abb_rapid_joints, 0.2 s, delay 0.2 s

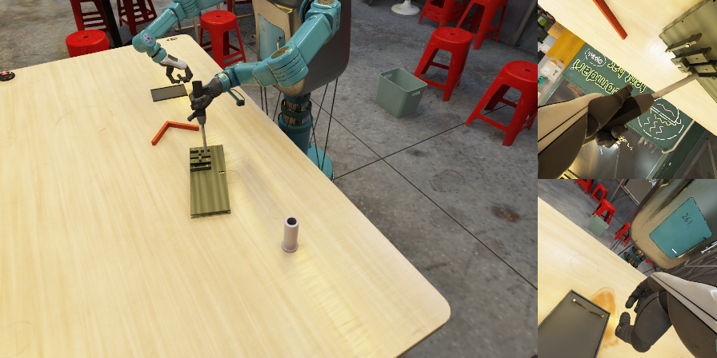R joints 81 24 -83 61 109 -99 -123, 484 -159 58, -1 6 -100, -93 36 3, 3, tips 17 34 106, 18 60 108, 6 43 74. L joints 95 39 -119 119 -12 -102 15, 570 268 211, 58 81 8, -81 56 19, 0, tips 67 -95 78, 21 -32 72, 5 -29 60. Torso joints 255. Base. Camera 839 1181 833, -36 -61 -71, -87 50 1
T_ROB_R: MoveAbsJ [80.8,24.1,-83.1,61.2,109.3,-99.4,-122.9], vmax, fine, tool0;
T_ROB_R: g_MoveTo 2.6;
T_ROB_R: Set_thumb [17.3,34.1,105.9];
T_ROB_R: Set_index [18.4,60.2,108.0];
T_ROB_R: Set_middle [5.8,43.1,74.2];
T_ROB_L: MoveAbsJ [95.0,38.7,-118.8,119.1,-11.5,-101.7,14.8], vmax, fine, tool0;
T_ROB_L: g_MoveTo 0.0;
T_ROB_L: Set_thumb [66.9,-95.5,78.3];
T_ROB_L: Set_index [21.3,-31.5,71.6];
T_ROB_L: Set_middle [5.3,-29.2,60.2];
Set_torso [255.1];
Set_base [0.0,0.0,0.0];

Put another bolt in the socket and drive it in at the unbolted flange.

T_ROB_R: MoveAbsJ [80.1,14.5,-85.8,42.8,107.4,-107.6,-135.8], vmax, fine, tool0;
T_ROB_R: g_MoveTo 2.9;
T_ROB_R: Set_thumb [17.4,34.1,105.9];
T_ROB_R: Set_index [18.4,60.1,108.0];
T_ROB_R: Set_middle [5.7,43.2,74.4];
T_ROB_L: MoveAbsJ [95.0,38.8,-118.7,119.3,-11.3,-101.7,14.8], vmax, fine, tool0;
T_ROB_L: Set_thumb [64.7,-95.6,79.9];
T_ROB_L: Set_index [21.1,-31.4,64.8];
T_ROB_L: Set_middle [5.3,-34.9,57.4];
Set_base [0.1,0.0,0.0];
